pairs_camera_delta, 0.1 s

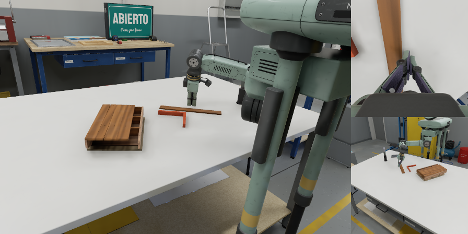R 83 -73 1243, -2 75 66, 12 -66 75, 0. Base. Camera 460, 5 -91 -40

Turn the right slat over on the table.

position x=+1 y=-14 z=-6 | base forward=+0 left=+0 turn_left=+0.0
